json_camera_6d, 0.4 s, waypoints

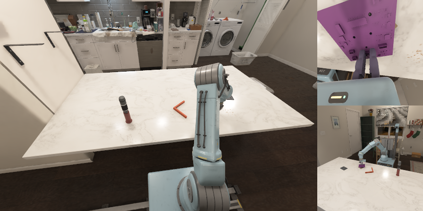R 403 48 804, 0 71 70, 82 -40 41, 10. Base. Camera 1397, 0 -71 -70
{"arm": {"position": [0.403, 0.048, 0.804], "rotation": [-0.569, -0.577, 0.586, 0.822, -0.399, 0.406], "gripper": 0.010}, "base": [0.000, 0.000, 0.000]}

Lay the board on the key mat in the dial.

{"arm": {"position": [0.404, 0.050, 0.803], "rotation": [-0.568, -0.576, 0.587, 0.823, -0.400, 0.404], "gripper": 0.000}, "base": [0.000, 0.000, 0.000]}
